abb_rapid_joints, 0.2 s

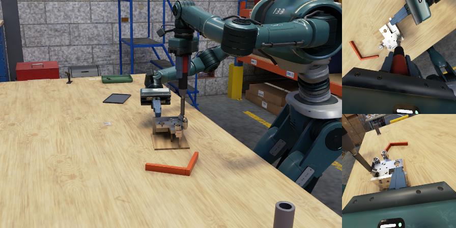R joints 51 14 -61 59 117 -57 97, 528 68 844, -6 93 -37, 100 7 0, 0. L joints 88 29 -79 100 -90 101 28, 444 92 991, 0 0 -100, -68 -73 0, 31. Torso joints 373. Base. Camera 585 1378 1267, -7 -95 -31, -100 7 1
T_ROB_R: MoveAbsJ [51.1,14.4,-60.6,58.8,117.4,-57.2,96.8], vmax, fine, tool0;
T_ROB_R: g_MoveTo 0.0;
T_ROB_L: MoveAbsJ [88.2,29.5,-78.6,100.5,-89.6,100.5,28.2], vmax, fine, tool0;
T_ROB_L: g_MoveTo 31.0;
Set_torso [373.1];
Set_base [0.0,0.0,0.0];

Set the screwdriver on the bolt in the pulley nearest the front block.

T_ROB_R: MoveAbsJ [51.2,14.3,-60.9,58.4,117.2,-57.3,96.9], vmax, fine, tool0;
T_ROB_L: MoveAbsJ [88.0,29.3,-78.9,99.7,-89.6,100.7,27.6], vmax, fine, tool0;
T_ROB_L: g_MoveTo 0.2;
